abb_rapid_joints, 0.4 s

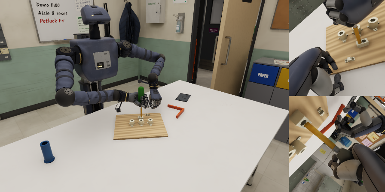R joints 63 27 -106 114 -34 -51 6, 504 66 135, 99 11 -8, -13 98 -15, 0, tips 37 65 102, 19 34 73, 5 33 73, -9 29 69, -21 28 68. L joints 46 65 -77 125 38 -44 51, 422 174 41, -6 -16 -99, -91 41 -1, 4, tips 18 -33 106, 18 -61 108, 6 -44 74, -10 -40 66, -21 -39 59. Torso joints 667. Camera 1186 -617 624, -66 63 -41, 69 73 0
T_ROB_R: MoveAbsJ [63.1,26.5,-106.0,114.5,-33.9,-51.0,6.0], vmax, fine, tool0;
T_ROB_R: g_MoveTo 0.0;
T_ROB_R: Set_thumb [36.8,65.2,101.8];
T_ROB_R: Set_index [19.5,34.5,72.5];
T_ROB_R: Set_middle [5.5,33.2,72.6];
T_ROB_R: Set_ring [-8.6,28.6,68.9];
T_ROB_R: Set_little [-20.8,27.7,67.6];
T_ROB_L: MoveAbsJ [45.6,65.3,-76.5,125.2,38.2,-44.5,50.6], vmax, fine, tool0;
T_ROB_L: g_MoveTo 3.7;
T_ROB_L: Set_thumb [17.7,-33.4,106.3];
T_ROB_L: Set_index [18.0,-60.6,108.2];
T_ROB_L: Set_middle [6.1,-43.6,74.0];
T_ROB_L: Set_ring [-9.7,-40.3,66.3];
T_ROB_L: Set_little [-21.0,-39.1,59.4];
Set_torso [666.6];

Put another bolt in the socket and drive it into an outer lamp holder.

T_ROB_R: MoveAbsJ [62.6,26.4,-106.1,114.0,-34.5,-50.9,6.3], vmax, fine, tool0;
T_ROB_R: Set_thumb [33.8,69.4,99.6];
T_ROB_R: Set_index [20.6,45.4,55.5];
T_ROB_R: Set_middle [4.6,42.2,54.6];
T_ROB_R: Set_ring [-10.2,41.7,48.5];
T_ROB_R: Set_little [-22.1,40.3,45.2];
T_ROB_L: MoveAbsJ [45.7,65.3,-76.5,125.2,38.3,-44.5,50.6], vmax, fine, tool0;
T_ROB_L: g_MoveTo 3.4;
T_ROB_L: Set_index [17.9,-60.4,108.1];
T_ROB_L: Set_middle [6.1,-43.8,74.3];
T_ROB_L: Set_ring [-9.7,-39.9,65.6];
T_ROB_L: Set_little [-21.2,-39.5,59.0];
